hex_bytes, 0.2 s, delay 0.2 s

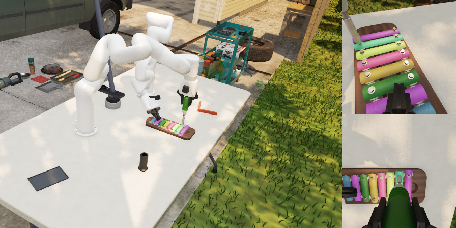R 194 824 1616, 2 100 5, 90 0 -43, 35. L 35 961 1642, 58 57 -59, -71 0 -71, 0. Camera 1010, 6 49 87, 99 -12 0

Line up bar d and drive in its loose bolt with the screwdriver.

7F57FD805800800800B64800800800800800800FD7
